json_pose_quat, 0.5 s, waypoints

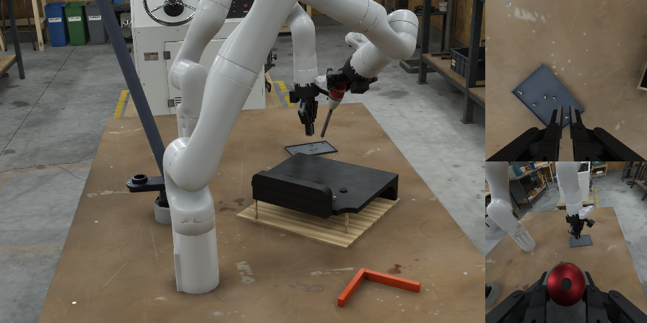R 451 47 319, -25 78 -57, 97 19 -16, 37. L 422 366 92, 5 -8 -100, -47 -88 5, 10. Camera 100 -1606 814, 5 92 -38, 100 -7 -4
{"right": {"position": [0.451, 0.047, 0.319], "rotation": [0.399, -0.591, -0.660, -0.236], "gripper": 0.037}, "left": {"position": [0.422, 0.366, 0.092], "rotation": [0.032, 0.970, -0.240, 0.034], "gripper": 0.010}}

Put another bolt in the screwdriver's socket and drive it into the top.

{"right": {"position": [0.386, -0.047, 0.327], "rotation": [0.306, -0.530, -0.768, -0.187], "gripper": 0.027}, "left": {"position": [0.422, 0.385, 0.060], "rotation": [0.004, 0.995, -0.100, 0.003]}}
